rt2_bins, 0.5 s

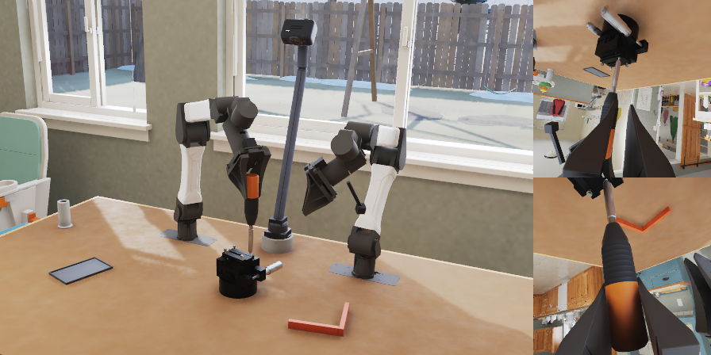R 303 54 275, 40 59 -70, -83 56 0, 36. L 248 187 235, 36 -71 -60, 89 45 0, 17. Camera 1555 667 728, -87 -40 -28, -42 91 2

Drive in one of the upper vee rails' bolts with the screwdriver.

0 128 127 127 127 129 128 167 128 128 128 128 128 128 198
